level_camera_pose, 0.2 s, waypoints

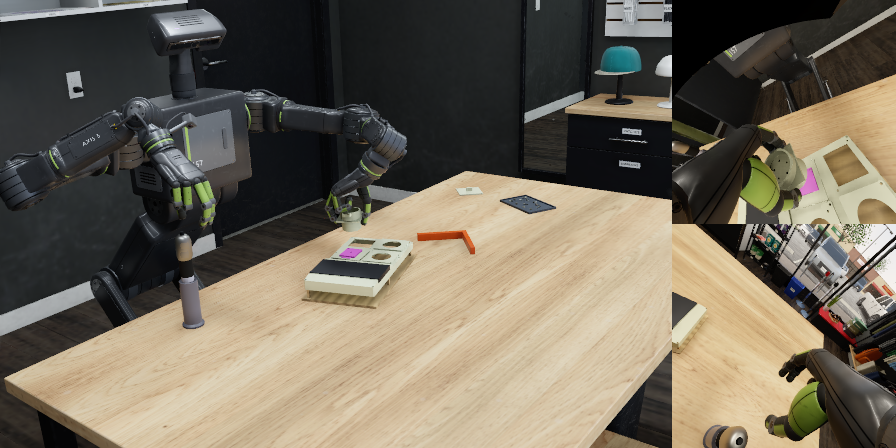R -312 469 1474, 0 100 0, 76 0 -65, 56, tips 15 11 124, 24 82 126, 6 82 126, -9 40 66, -21 39 59. L 0 600 1789, -1 100 1, 96 1 -28, 45, tips 15 -15 124, 24 -76 125, 6 -74 125, -10 -41 61, -21 -40 55. Base. Camera 731, -2 32 95, 100 6 0
R422617618500600500576500435056t500500500i500500500m500500500r500500500l500500500 L500650697499600501596501472045t500500500i500500500m500500500r500500500l500500500 B500500500

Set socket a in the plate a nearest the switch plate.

R422617619500600499576500435057l499500500 L500650697499600501596501472030t500497500i500502499m500502500 B504502500
